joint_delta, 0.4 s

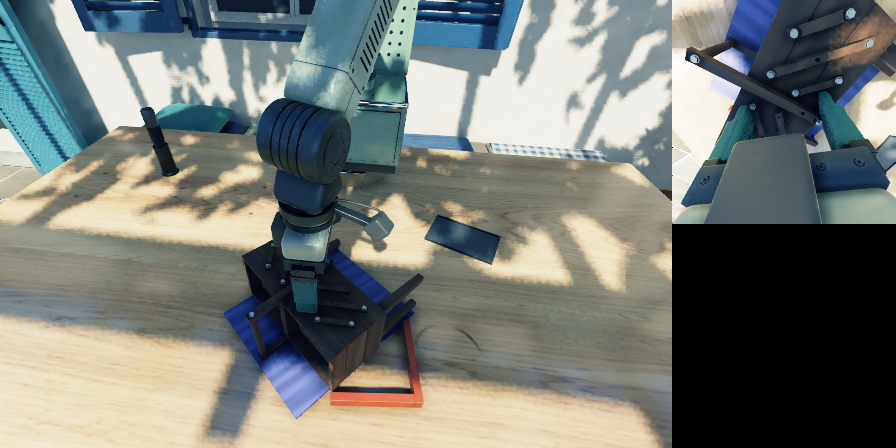R joints -22 54 -29 93 35 43 66, 523 -10 129, -2 -1 -100, -100 -2 2, 79. Camera 816 61 502, -74 -9 -66, -14 99 1

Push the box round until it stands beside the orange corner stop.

R499503499496503505511489
